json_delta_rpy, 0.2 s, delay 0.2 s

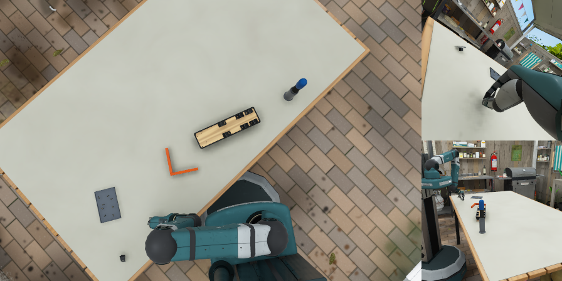R 119 434 33, 7 33 -94, 14 93 34, 5, tips 15 33 124, 15 61 125, 7 45 63. Base. Camera 291 158 1386, 11 -2 -99, -16 -99 1

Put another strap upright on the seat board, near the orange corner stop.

{"arm": {"position": {"x": 0.5, "y": 2.3, "z": 0.4}, "rotation": {"roll": 2.3, "pitch": 6.1, "yaw": -4.3}, "grip": 0.00}}
